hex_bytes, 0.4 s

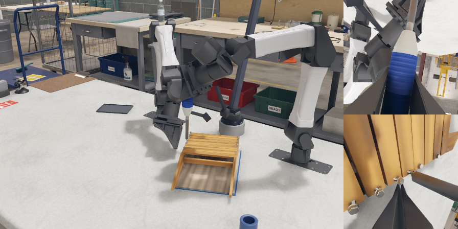R 5 575 1109, -22 77 -60, -10 -63 -77, 3. L 42 393 1099, -63 47 63, -71 1 -71, 37. Camera 618, -1 38 92, 100 2 0

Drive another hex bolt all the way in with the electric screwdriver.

8017FB800800800800F77800800800800800800A34
